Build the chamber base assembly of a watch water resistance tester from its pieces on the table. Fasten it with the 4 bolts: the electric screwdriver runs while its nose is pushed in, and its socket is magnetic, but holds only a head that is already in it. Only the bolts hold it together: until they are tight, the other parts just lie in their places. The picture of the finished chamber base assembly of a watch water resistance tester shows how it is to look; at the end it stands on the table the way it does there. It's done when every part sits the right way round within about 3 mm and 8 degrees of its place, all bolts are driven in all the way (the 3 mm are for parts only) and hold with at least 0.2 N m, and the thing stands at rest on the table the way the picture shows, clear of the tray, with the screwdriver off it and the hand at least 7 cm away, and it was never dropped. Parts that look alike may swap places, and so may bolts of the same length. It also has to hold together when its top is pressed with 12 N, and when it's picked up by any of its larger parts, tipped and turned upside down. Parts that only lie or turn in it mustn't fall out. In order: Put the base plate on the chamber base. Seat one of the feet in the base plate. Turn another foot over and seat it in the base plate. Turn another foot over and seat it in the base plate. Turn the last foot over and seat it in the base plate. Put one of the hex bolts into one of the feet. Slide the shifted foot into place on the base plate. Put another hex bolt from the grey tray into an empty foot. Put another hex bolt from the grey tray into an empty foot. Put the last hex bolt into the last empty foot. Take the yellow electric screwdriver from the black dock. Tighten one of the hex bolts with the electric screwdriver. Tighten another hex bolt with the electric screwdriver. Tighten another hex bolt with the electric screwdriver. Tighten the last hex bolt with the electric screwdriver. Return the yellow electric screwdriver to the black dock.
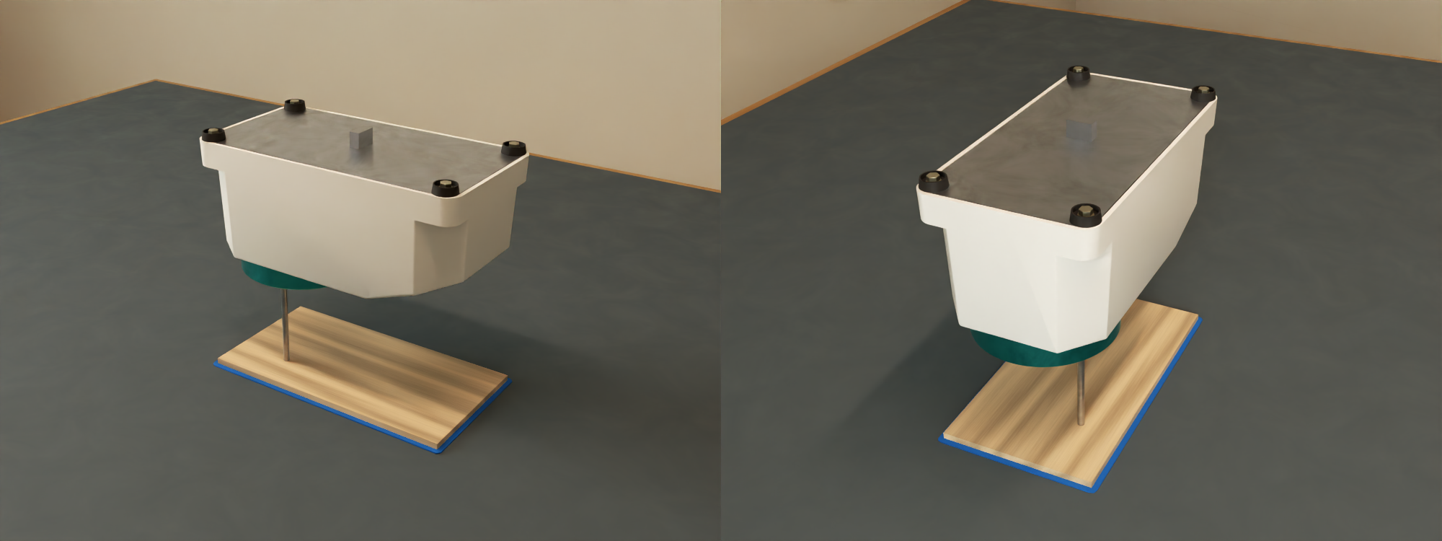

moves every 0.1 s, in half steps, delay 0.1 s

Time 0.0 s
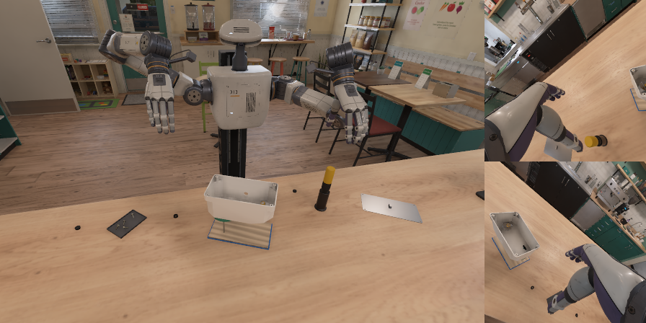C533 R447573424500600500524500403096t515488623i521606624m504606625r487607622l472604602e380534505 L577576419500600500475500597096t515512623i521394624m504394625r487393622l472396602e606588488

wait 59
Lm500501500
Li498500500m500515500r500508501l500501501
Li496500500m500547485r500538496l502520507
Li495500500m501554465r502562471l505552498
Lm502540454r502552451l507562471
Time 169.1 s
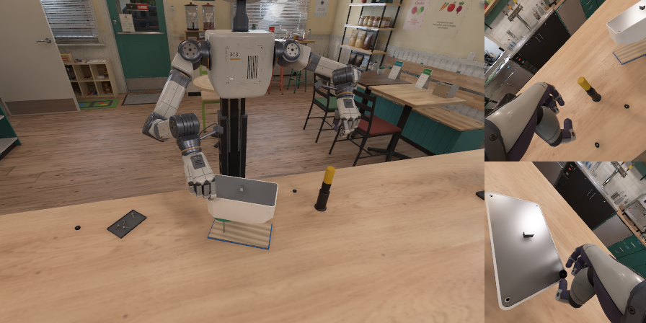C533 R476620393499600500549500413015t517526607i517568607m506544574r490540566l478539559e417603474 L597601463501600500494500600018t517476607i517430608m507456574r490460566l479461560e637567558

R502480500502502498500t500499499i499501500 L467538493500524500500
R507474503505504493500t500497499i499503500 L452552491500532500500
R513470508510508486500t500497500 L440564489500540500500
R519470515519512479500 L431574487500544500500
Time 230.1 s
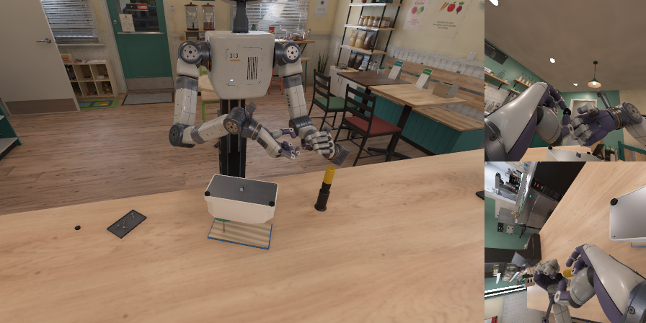C533 R550592429597504524518557420019t517523607i517571608m506543574r490540566l479539560e441616482 L553592429403497476484582555004t517468607i518441608m507456566r490459559l479459554e577622529

R517498505e507496491
R519498507498502502500e504492487
R517500505e502490486
R515502504
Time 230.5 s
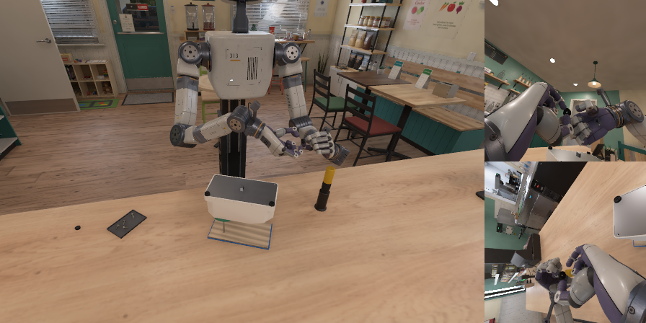C533 R554592430597506523516557419019t517523607i517571608m506543574r490540566l479539560e442615480 L553591429403497476484582555004t517468607i518441608m507456566r490459559l479459554e577622529

R508502501
R506500501
hold
Li501504497
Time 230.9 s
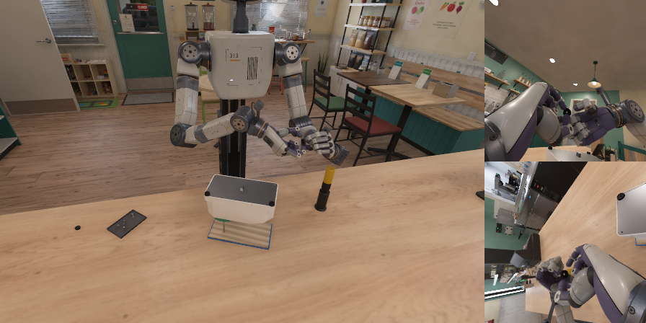C533 R556592430597506523516557419019t517523607i517571608m506543574r490540566l479539560e443614480 L553592429403497476484582555004t517468607i518441608m507456566r490459559l479459554e577622529

hold
Li501504498
hold
Rt500501500i500499500
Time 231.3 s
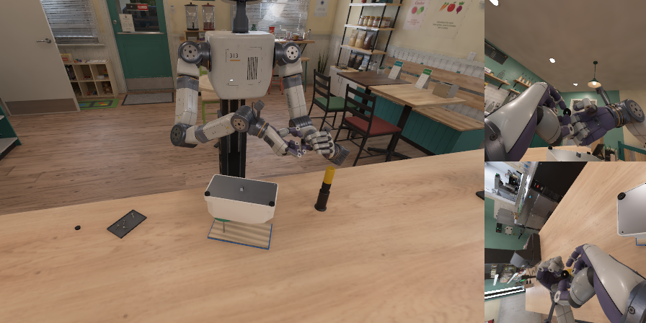C533 R556592430597506523516557419019t517523607i517571608m506543574r490540566l479539560e443614480 L553592429403497476484582555004t517468607i518441607m507456566r490459559l479459554e577622529

Rt500505500i500495500
hold
Ri501495500
Rt500502500i501495500
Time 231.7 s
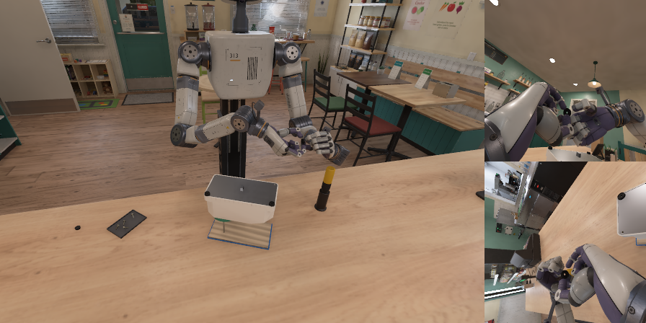C533 R556592430597506523516557419012t518527607i517566608m506543574r490540566l479539560e443615480 L553592429403497476484582555004t517468607i519441608m507456566r490459559l479459554e577622529

Ri501495500
Rt500502500i500495500
Rt500503500i500495500
Rt500504500i500495500
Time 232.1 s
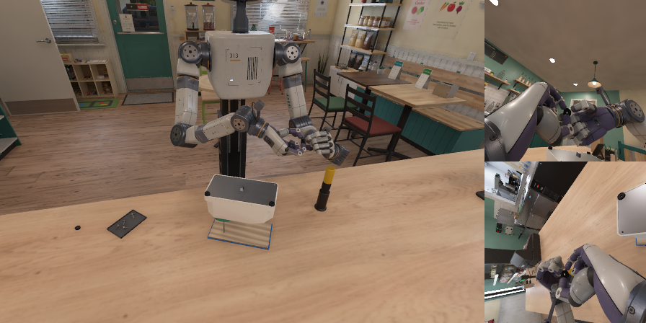C533 R555592430597506523516557419007t517530607i518560608m506543574r490540566l479539560e443615480 L553592429403497476484582555004t517468607i519441608m507456566r490459559l479459554e577622529

Rt500504500i500500499
Rt500500499i500498498
Rt500502498i501495497m500500497r500500497l500500498
hold
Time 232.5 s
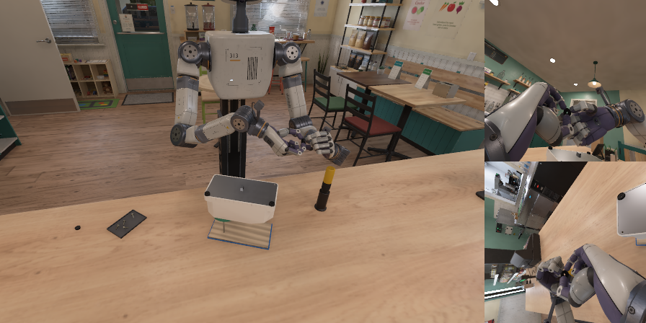C533 R555592430597506523516557419005t517532607i518560608m506543574r490540566l479539560e443614480 L553592429403497476484582555004t518468607i519441608m507456566r490459559l479459554e577622529

Rt501503498m500500497r500500497l501500497
Rm500500497r500500497
Rm500500497r500500497l501500498
Rm500500497r500500497l500500498
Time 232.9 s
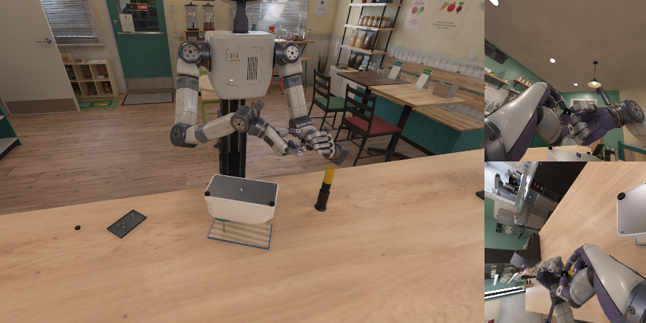C533 R555592430597506523516557419005t518532606i518560608m507543570r490540562l479539557e443615480 L553591429403497476484582555004t518468607i519441608m507456566r490459559l479459554e577622529

Rm500500497r500500497l500500498
Rm500500497r500501498l500501498
Rr500501498
Rm500501498l500501499 Li500502499
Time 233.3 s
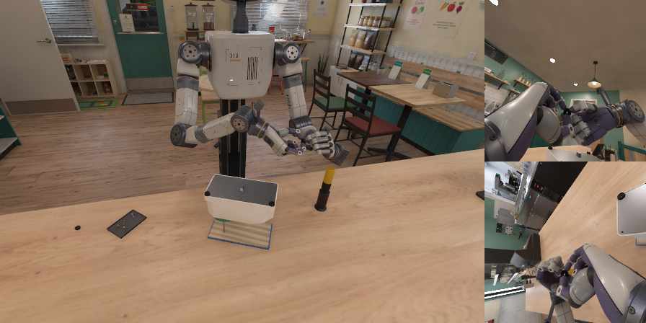C533 R555592430597506523516557419005t518532606i518560608m507543566r490541559l479540553e443615480 L553592429403497476484582555004t518468607i519441608m507456566r490459559l479459554e577622529

Rr499501499l500501499 Lt500501500i500499500
Rl500501499 Lt500503501i500497500
Rt499502499r500501499 Lt500505501i500495500
Rr500501499 Lt500507501i499490500m500500503r500500502l500500502
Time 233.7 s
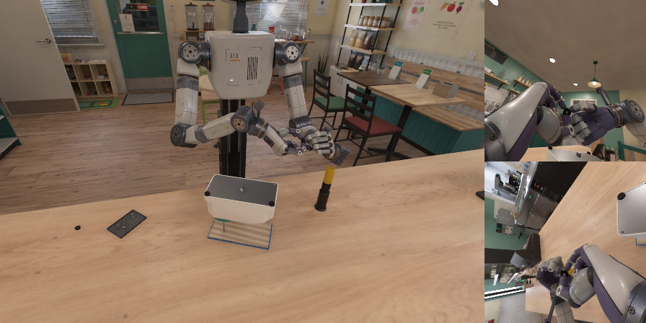C533 R555592430597506523516557419005t519532606i518560608m507544564r490541558l478541552e443615480 L553592429403497476484582555007t518470607i518439608m507456566r490459559l479459554e577622529

Li499492500m500500505r500501504l500501504
Rt500502498 Lt499503499m500500506r500501505
Lr500501503l501502503
Lt499500499m499500503r500500502l501501502
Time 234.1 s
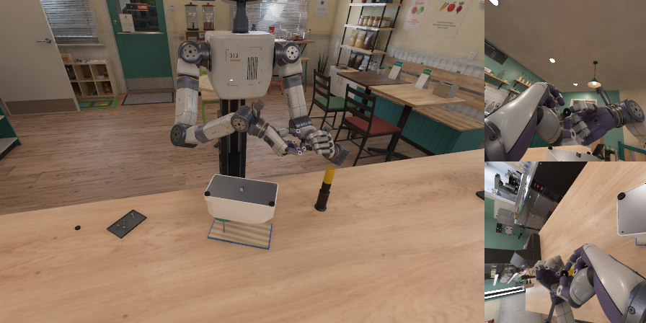C533 R556592430597506523516557419005t518532607i518560608m507544564r490542557l478541552e443615480 L553592429403497476484582555018t517476607i517430608m507457572r490460564l478460557e577622529

Lr500500502l500500501
Ll500500501
Rt499502498
hold
hold
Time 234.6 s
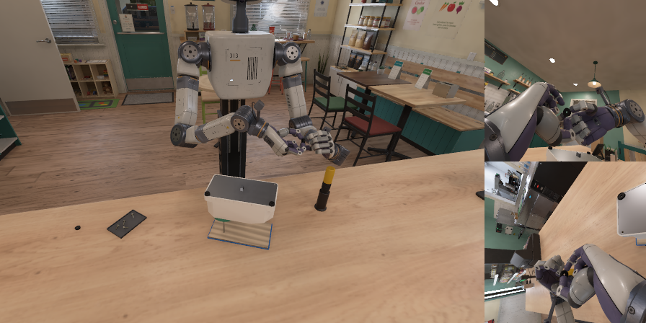C533 R556592430597506523516557419005t518532607i518560608m507544564r490542557l478541552e443615480 L553592429403497476484582555018t517476607i517430608m506457574r490460566l479461559e577622529

hold
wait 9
R496500501 L502500502
R494500499 L506500501
R489500498 L513502504
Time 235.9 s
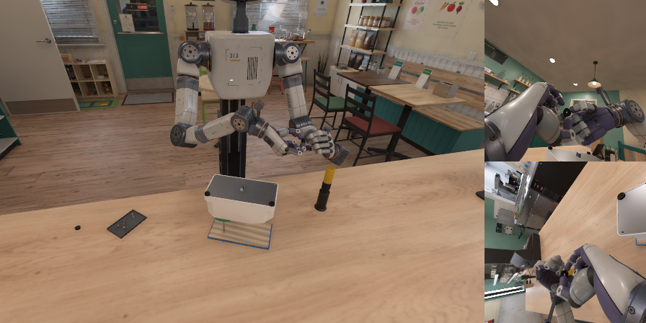C533 R555592430597506523515557419005t518532606i518560608m507544564r490542557l478541552e442615480 L554592429403497476484582555018t517476607i517430608m506457574r490460566l479461559e577622529

R485498496 L519502505
R479500495500500502500 L526502510503496495500
R474500492499500506500 L533502515506494489500
R474502488494498515500e472480476 L538502522513492482500
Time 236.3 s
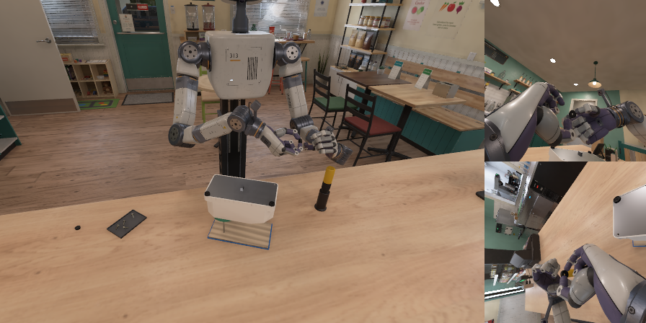C533 R551592429597507522515557419005t518532606i518560608m507544564r490542557l478541552e439614479 L558592430403500474485581556018t517476607i517430608m506457574r490460566l479461559e581622532

R475506482490494524500 L543502528520488475500
R474514478485492535500 L544502534527484465500
R474518474481490544500 L543502540530480459500e598464582
R475520472476488552500 L541502542531480455500
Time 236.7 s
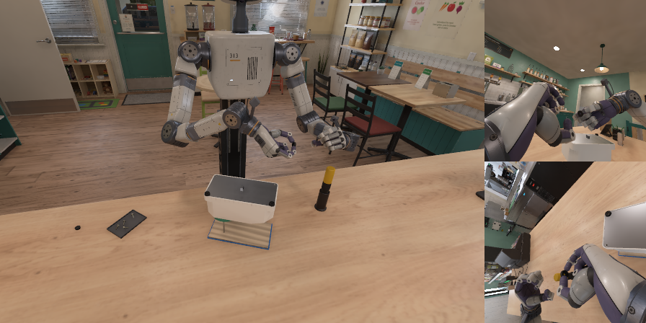C533 R546594426594523525509553416005t518532606i518560608m507544564r490542557l478541552e435609473 L566593435407520468494575566018t517476607i517430608m506457574r490460566l479461559e592620542

R475522468475488559500 L543504544535478452500
R479524467473488561500 L543504542535478452500
R479524467473488563500 L543504540535478452500
R481526471473488563500 L540504538535478454500
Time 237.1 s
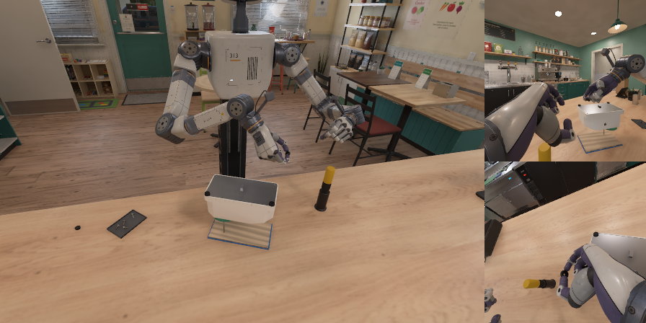C533 R540600420574562524498538408005t518532606i518560608m507544564r490542557l478541552e436597462 L576596444426557465505557582018t517476607i517430608m506457574r490460566l479461559e615605559

R481526471473488561500 L540506538535478454500
R481528471473488561500 L540506538535478452500
R481530471475488559500e534452472 L540506538535478452500
R484530476478490552500 L540508536535478454500
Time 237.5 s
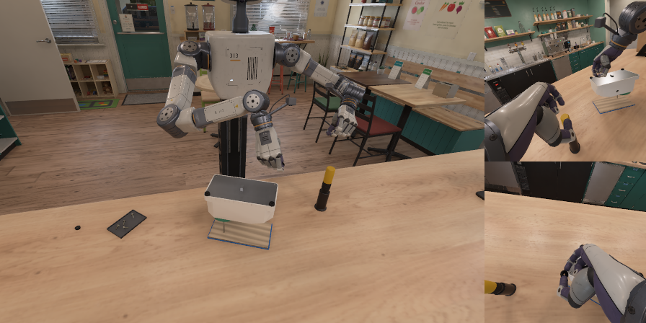C533 R534608412532594512494515401005t518532606i518560608m507544564r490542557l478541552e444583452 L586598453461589476506529596018t517476607i517430608m506457574r490460566l479461559e634576565

R487530480481492544500 L538508533534478456500
R492530485485492533500 L533508529528482461500
R494528489491494522500 L526506522523486468500
R495524497496498513500 L517504516517490477500
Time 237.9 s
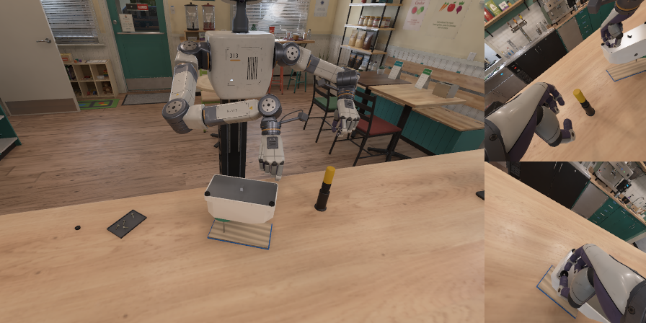C533 R530614408503600501498501400005t518532606i518560608m507544564r490542557l478541552e449580451 L595600461491599493497507600018t517476607i517430608m506457574r490460566l479461559e636571561

R498520500 L510502511512494486500
R500514500 L507502505
R500510500 L502502502502500498500
hold
